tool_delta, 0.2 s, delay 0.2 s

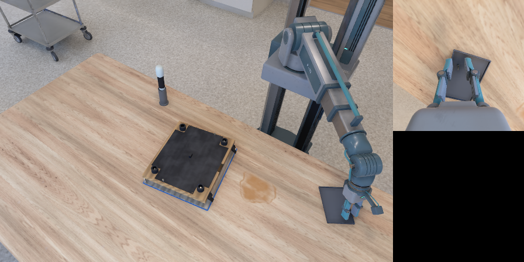R 529 998 467, 7 97 -25, -96 0 -27, 27. Base. Camera 1032, -1 76 65, 100 2 0

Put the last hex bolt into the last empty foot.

R499499507500504501483
